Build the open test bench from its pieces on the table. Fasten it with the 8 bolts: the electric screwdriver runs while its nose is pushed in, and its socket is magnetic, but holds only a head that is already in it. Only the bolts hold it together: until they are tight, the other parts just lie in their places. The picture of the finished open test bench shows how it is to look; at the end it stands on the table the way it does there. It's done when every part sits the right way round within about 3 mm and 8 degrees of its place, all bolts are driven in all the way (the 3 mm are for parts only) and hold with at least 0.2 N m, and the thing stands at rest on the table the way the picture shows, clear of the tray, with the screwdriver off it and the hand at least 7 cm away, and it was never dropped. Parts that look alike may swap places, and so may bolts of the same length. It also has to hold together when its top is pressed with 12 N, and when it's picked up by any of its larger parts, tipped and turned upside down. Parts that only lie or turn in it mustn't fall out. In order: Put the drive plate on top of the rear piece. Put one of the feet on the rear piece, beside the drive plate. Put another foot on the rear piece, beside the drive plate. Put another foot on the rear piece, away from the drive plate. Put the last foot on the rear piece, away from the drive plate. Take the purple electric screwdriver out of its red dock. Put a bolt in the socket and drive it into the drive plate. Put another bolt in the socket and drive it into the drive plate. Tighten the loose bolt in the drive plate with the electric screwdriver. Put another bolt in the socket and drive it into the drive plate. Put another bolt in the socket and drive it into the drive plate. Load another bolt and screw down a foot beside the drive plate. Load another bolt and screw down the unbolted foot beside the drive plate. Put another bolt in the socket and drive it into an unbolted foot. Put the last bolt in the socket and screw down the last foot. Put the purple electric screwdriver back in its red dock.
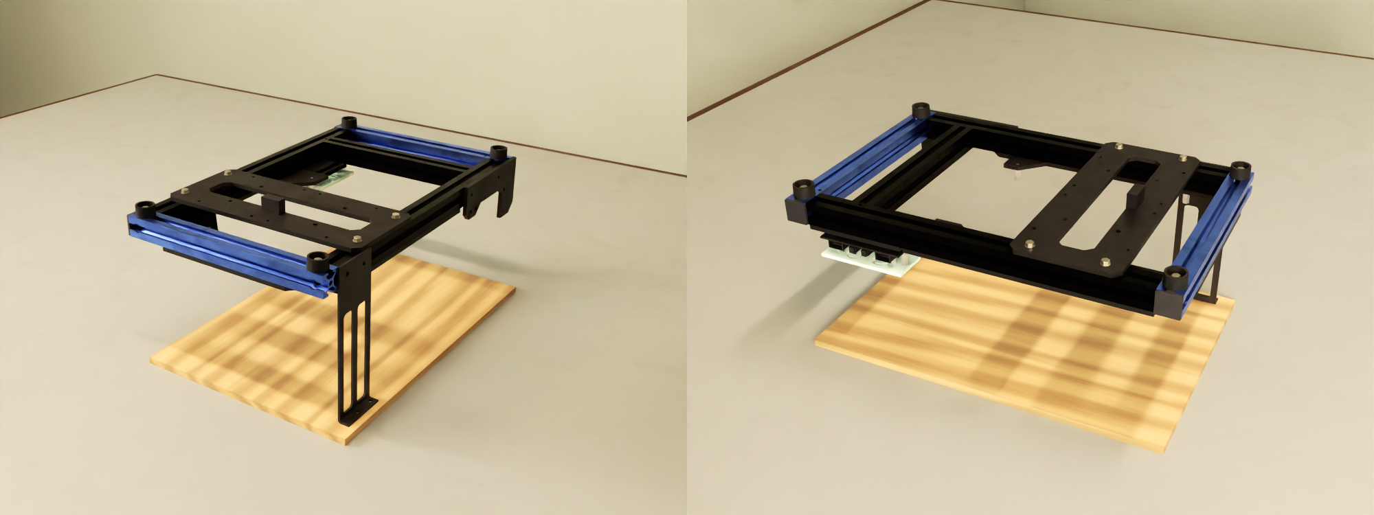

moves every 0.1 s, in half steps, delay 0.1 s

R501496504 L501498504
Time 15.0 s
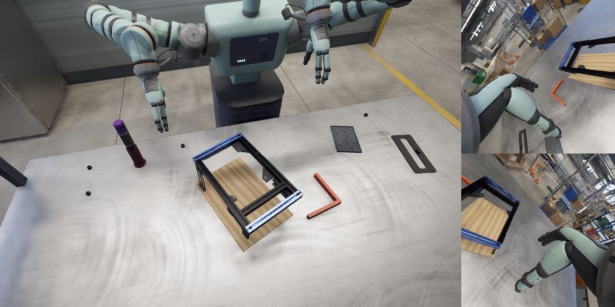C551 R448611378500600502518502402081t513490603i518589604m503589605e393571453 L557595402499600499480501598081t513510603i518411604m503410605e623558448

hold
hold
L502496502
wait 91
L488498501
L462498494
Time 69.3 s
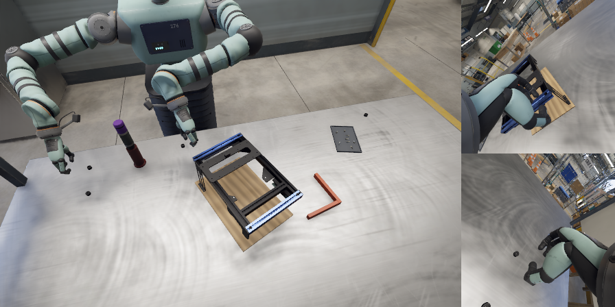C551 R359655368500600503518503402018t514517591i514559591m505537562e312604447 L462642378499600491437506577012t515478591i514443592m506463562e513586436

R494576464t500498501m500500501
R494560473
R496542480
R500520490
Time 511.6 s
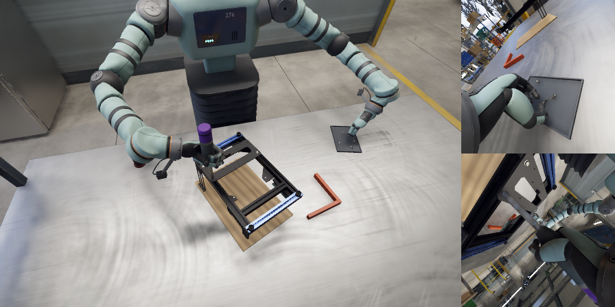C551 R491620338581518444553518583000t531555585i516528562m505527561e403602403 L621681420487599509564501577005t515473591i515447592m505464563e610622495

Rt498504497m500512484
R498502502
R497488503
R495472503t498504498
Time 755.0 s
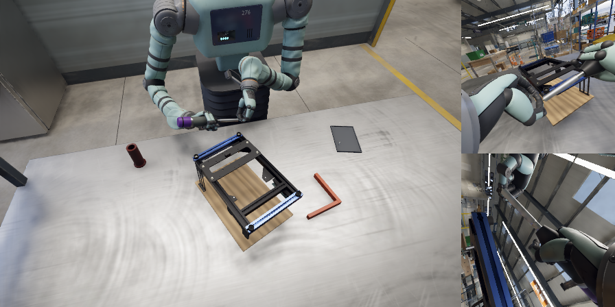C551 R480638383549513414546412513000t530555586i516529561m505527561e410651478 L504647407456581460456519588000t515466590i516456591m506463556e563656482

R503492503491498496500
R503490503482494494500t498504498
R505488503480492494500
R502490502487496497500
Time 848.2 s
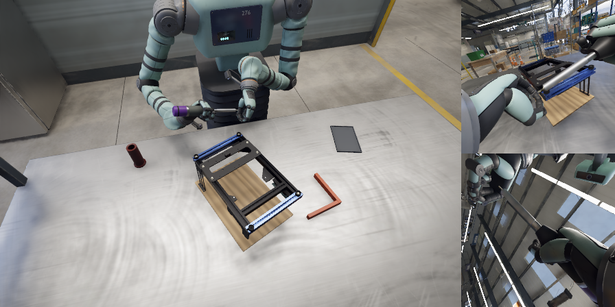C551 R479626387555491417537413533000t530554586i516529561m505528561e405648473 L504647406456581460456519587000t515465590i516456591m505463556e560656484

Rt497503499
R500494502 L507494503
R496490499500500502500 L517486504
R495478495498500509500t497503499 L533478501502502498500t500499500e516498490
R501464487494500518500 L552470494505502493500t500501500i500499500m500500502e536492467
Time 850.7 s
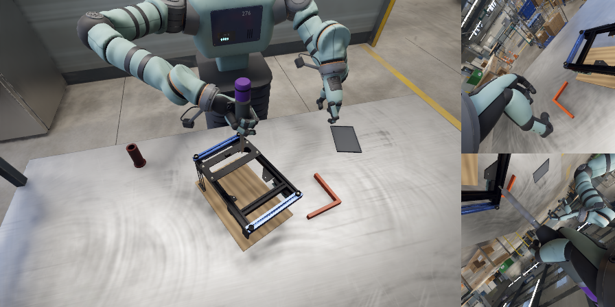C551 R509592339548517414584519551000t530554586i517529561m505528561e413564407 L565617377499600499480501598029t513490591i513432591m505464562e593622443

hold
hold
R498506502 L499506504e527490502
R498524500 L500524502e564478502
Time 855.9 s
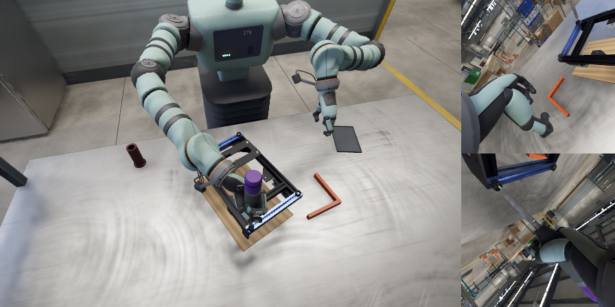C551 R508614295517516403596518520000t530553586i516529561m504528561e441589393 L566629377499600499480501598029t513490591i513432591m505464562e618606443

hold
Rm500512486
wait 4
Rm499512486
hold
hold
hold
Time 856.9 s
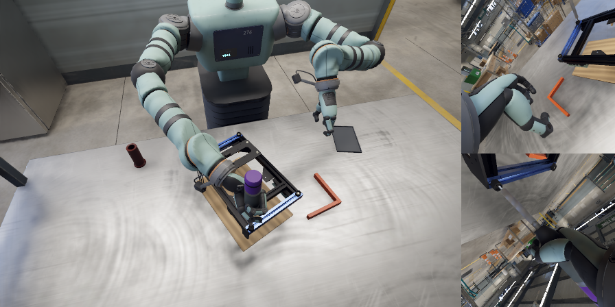C551 R508614295517516403596518520000t530553586i516529561m504528561e441589393 L566629377499600499480501598029t513490591i513432591m505464562e618606443

hold
hold
hold
hold
hold
Rm500512486
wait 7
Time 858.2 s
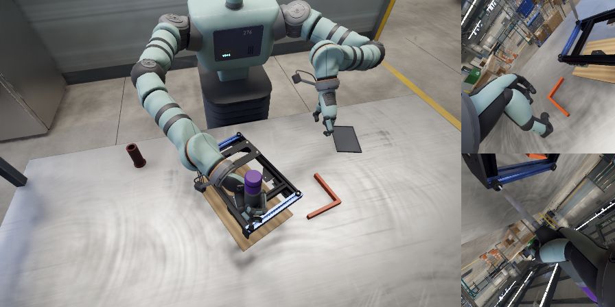C551 R508614295517516403596518520000t530553586i516529561m504528561e441589393 L566629377499600499480501598029t513490591i513432591m505464562e618606443

hold
hold
hold
hold
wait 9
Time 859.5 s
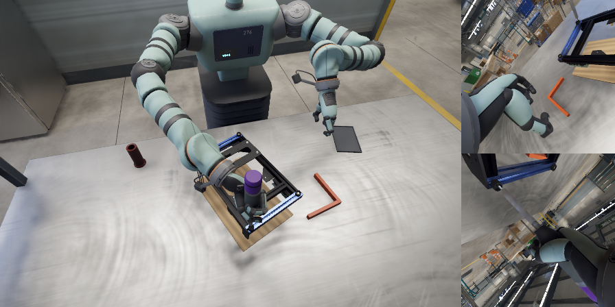C551 R508614295517516403596518520000t530553586i516529561m504528561e441589393 L566629377499600499480501598029t513490591i513432591m505464562e618606443

Rm501512486
hold
hold
Rm500512486
hold
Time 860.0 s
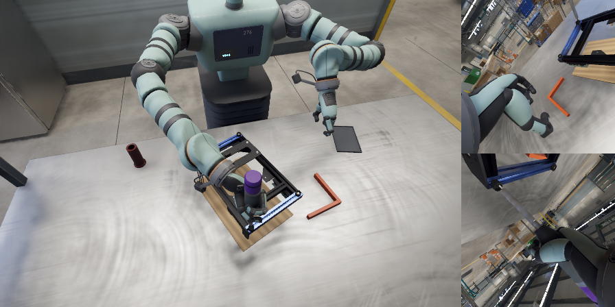C551 R508614295517516403596518520000t530553586i516529561m505528561e441589393 L566629377499600499480501598029t513490591i513432591m505464562e618606443

R498496502
R500498500
R500500502m499512486
R500502502
R498502502
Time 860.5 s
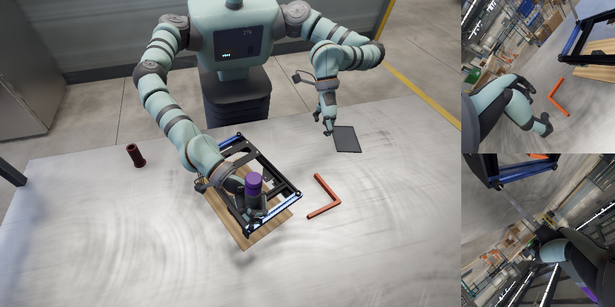C551 R508615295517516403596518520000t530553586i516529561m505528561e442590393 L566629377499600499480501598029t513490591i513432591m505464562e618606443

R499500504i501509486
R499500506
R499500506
R499500504t498502500
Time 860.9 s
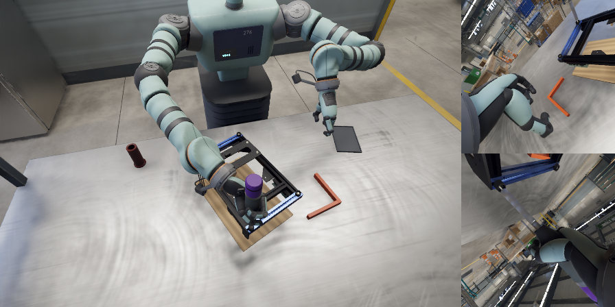C551 R508616294517516403596518520000t530553586i516529561m504528561e442591393 L566629377499600499480501598029t513490591i513432591m505464562e618606443

R499500504
Ri502509486
Rt498503499
hold
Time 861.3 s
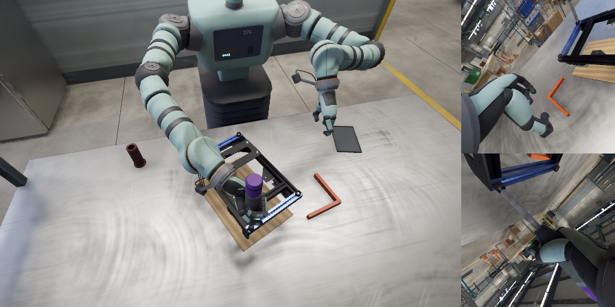C551 R509617295517517403596518520000t530553587i516529561m504528561e443591393 L566629378499600499480501598029t513490591i513432591m505464562e618606443

Rt498502499m501512486
Rt499502499
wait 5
Rm500512486
hold
R499496504
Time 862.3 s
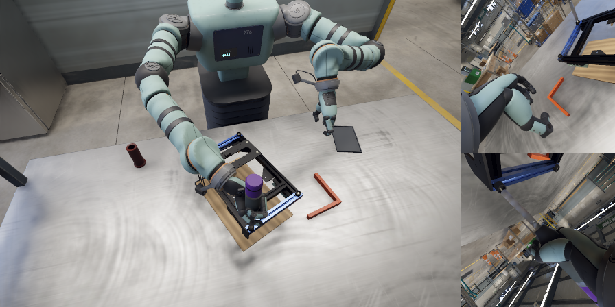C551 R509616295517517403596518520000t530553587i516529561m505528561e443591393 L566629378499600499480501598029t513490591i513432591m505464562e618606443

R499494504
R499492504i503509486
R499490506
hold
R499492506i502509486
R499496506
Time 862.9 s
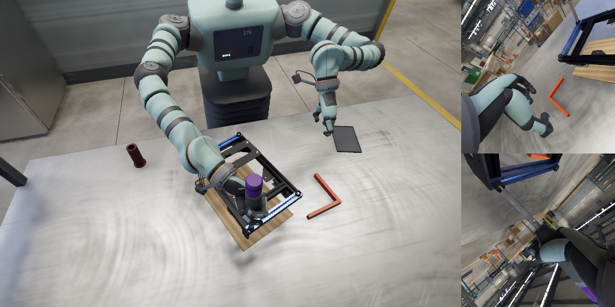C551 R509616295517517403596518520000t531553587i517529561m505528561e442590393 L566629377499600499480501598029t513490591i513432591m505464562e618606443

R499498506
R499500504
R499502504
Rm499512486
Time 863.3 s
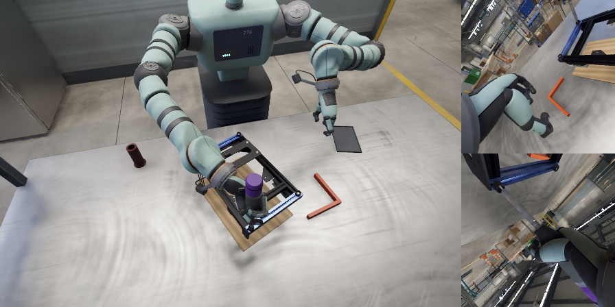C551 R509616295517516403596518520000t531553587i517529561m505528561e442591393 L566629378499600499480501598029t513490591i513432591m505464562e618606443

hold
hold
hold
hold
Rm500512486
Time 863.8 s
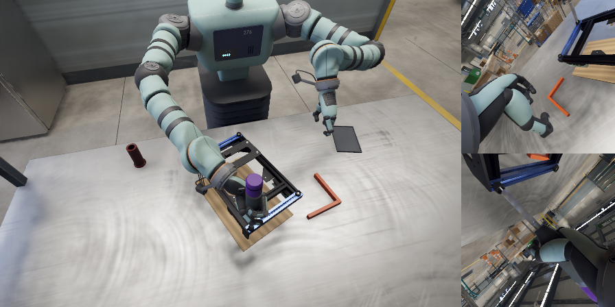C551 R509617295517517403596518520000t530553587i516529561m504528561e443591393 L566629378499600499480501598029t513490591i513432591m505464562e618606443

hold
hold
Ri501509486
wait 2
R498496502i502509486
R498494502m501512486
R498492502t498502498
R497490503t498502499
hold
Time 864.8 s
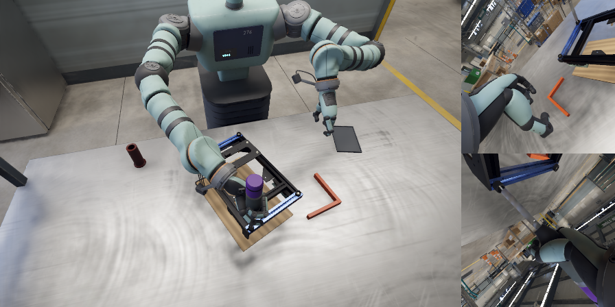C551 R509616295517517403596518520000t530554586i516529561m505528561e443591393 L566629377499600499480501598029t513490591i513432591m505464562e618606443

Rt499501499
R499496506
R499500506
R499502504m499512486
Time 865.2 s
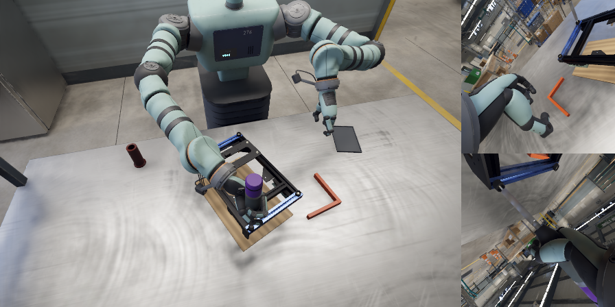C551 R509616295517516403596518520000t530553586i516529561m505528561e442590393 L566629378499600499480501598029t513490591i513432591m505464562e618606443

R499502504
hold
hold
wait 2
Rm500512486
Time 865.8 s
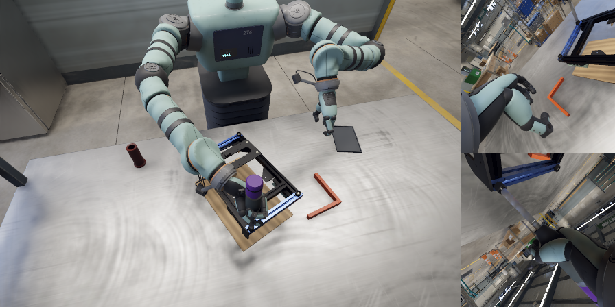C551 R509617295517516403596518520000t530553586i516529561m504528561e443591393 L566629377499600499480501598029t513490591i513432591m505464562e618606443

hold
hold
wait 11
R497492507
hold
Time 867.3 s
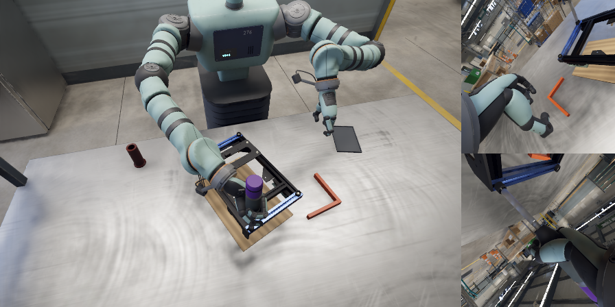C551 R509617295517516403596518520000t530553586i516529561m504528561e443591393 L566629377499600499480501598029t513490591i513432591m505464562e618606443

R496494509m501512486
R496496509
R497498507
Rm500512486
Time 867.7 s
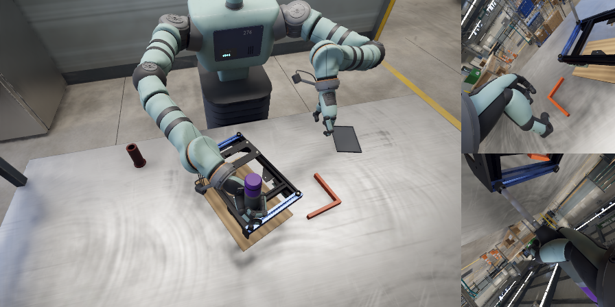C551 R508617295517516403596518520000t530553586i516529561m505528561e441591393 L566629377499600499480501598029t513490591i513432591m505464562e618606443

R499498504
R499498506
R499498506
R497498505
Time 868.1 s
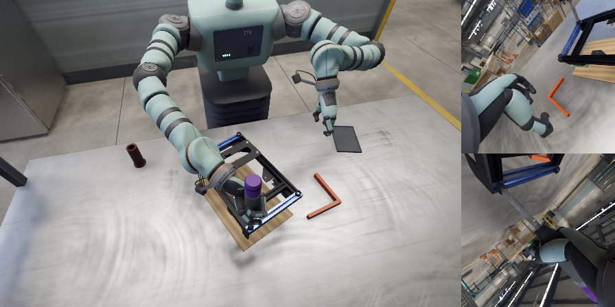C551 R508618296517516403596518520000t530553586i516529561m505528561e441591393 L566629377499600499480501598029t513490591i513432591m505464562e618606443

R497498505m499512486
R499498504
hold
hold
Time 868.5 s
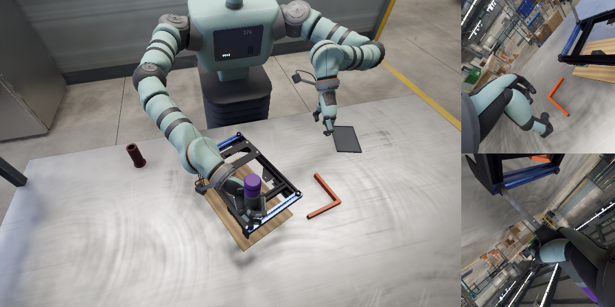C551 R508618296517517403596518520000t530553586i516529561m504528561e441592393 L566629378499600499480501598029t513490591i513432591m505464562e618606443

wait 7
Rm501512486
hold
hold
hold
R499498504m500512486
hold
R499496504
R498494502
R498490502
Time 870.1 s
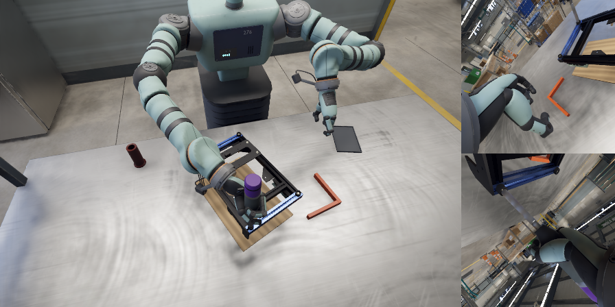C551 R508618296517517403596518520000t530553586i516529561m505528561e441591393 L566629378499600499480501598029t513490591i513432591m505464562e618606443

R499488504
R497488505
R497492503
Rm499512486
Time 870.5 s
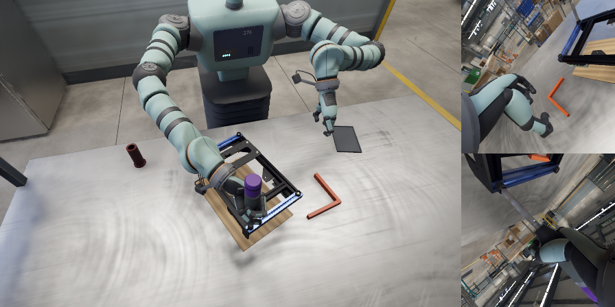C551 R508617295517517403596518520000t530553586i516529561m505528561e441591393 L566629377499600499480501598029t513490591i513432591m505464562e618606443

hold
R499498504
R499500504
hold
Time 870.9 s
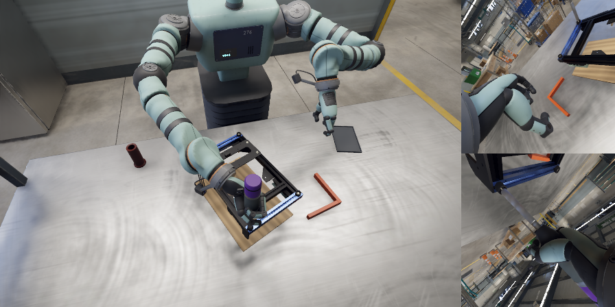C551 R508617295517516403596518520000t530553586i516529561m504528561e441591393 L566629377499600499480501598029t513490591i513432591m505464562e618606443

R499498504m500512486
hold
R499498504
hold
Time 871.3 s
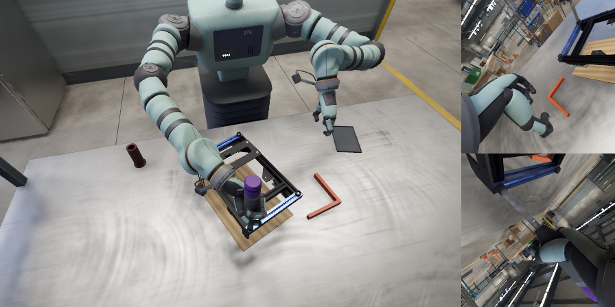C551 R508618295517516403596518520000t530553586i516529561m504528561e442592393 L566629378499600499480501598029t513490591i513432591m505464562e618606443

hold
R499498504
hold
hold
hold
hold
Rm501512486
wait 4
Rm500512486
hold
R499496504
R499494504
R499492504
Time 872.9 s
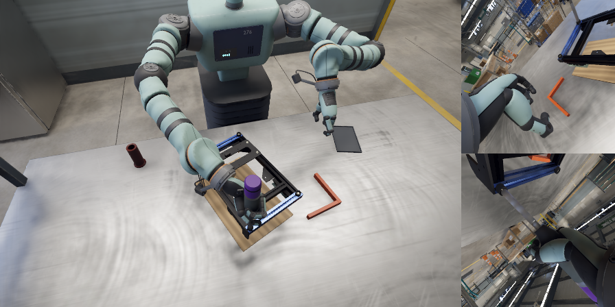C551 R508618295517517403596518520000t530553586i516529561m505528561e442592393 L566629378499600499480501598029t513490591i513432591m505464562e618606443

R499488504
hold
R500490508
R500494508m499512486
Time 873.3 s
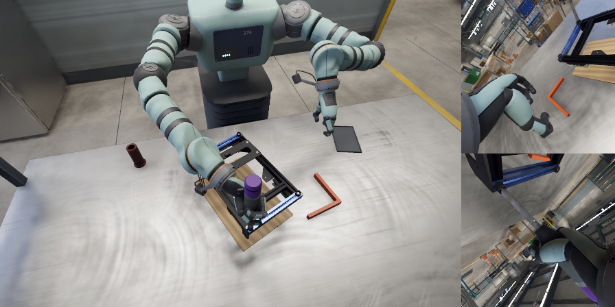C551 R508617295517517403596518520000t530553586i516529561m505528561e442591393 L566629377499600499480501598029t513490591i513432591m505464562e618606443

R499498506
Ri502509485
R499498504
R497498505m500512486
